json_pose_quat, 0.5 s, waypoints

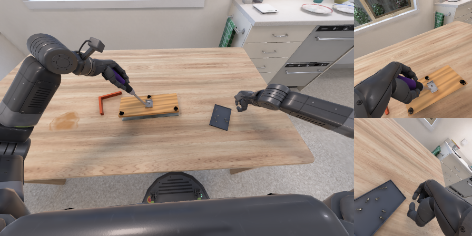R 469 -345 57, 0 0 -100, 99 -11 0, 1, tips 18 35 107, 18 59 107, 6 43 74, -10 40 66, -22 39 59. L 506 191 208, -5 -37 -93, -100 1 5, 22, tips 16 -27 124, 24 -62 125, 5 -66 125, -10 -41 59, -22 -41 51. Base. Head -3 53. Camera 108 -5 556, 53 -4 -85, -6 -100 0
{"right": {"position": [0.469, -0.345, 0.057], "rotation": [0.002, -0.746, -0.666, -0.002], "gripper": 0.001, "thumb": [0.018, 0.035, 0.107], "index": [0.018, 0.059, 0.107], "middle": [0.006, 0.043, 0.074], "ring": [-0.010, 0.040, 0.066], "little": [-0.022, 0.039, 0.059]}, "left": {"position": [0.506, 0.191, 0.208], "rotation": [0.152, 0.694, -0.695, 0.114], "gripper": 0.022, "thumb": [0.016, -0.027, 0.124], "index": [0.024, -0.062, 0.125], "middle": [0.005, -0.066, 0.125], "ring": [-0.010, -0.041, 0.059], "little": [-0.022, -0.041, 0.051]}, "base": [0.000, 0.000, 0.000], "head": [-0.059, 0.922]}

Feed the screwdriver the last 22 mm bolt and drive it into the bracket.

{"right": {"index": [0.018, 0.059, 0.108], "ring": [-0.010, 0.041, 0.065]}, "left": {"position": [0.506, 0.192, 0.223], "rotation": [0.152, 0.693, -0.695, 0.114], "gripper": 0.007, "thumb": [0.015, -0.050, 0.116], "index": [0.022, -0.051, 0.121], "middle": [0.005, -0.055, 0.120], "ring": [-0.010, -0.042, 0.057], "little": [-0.021, -0.041, 0.052]}}
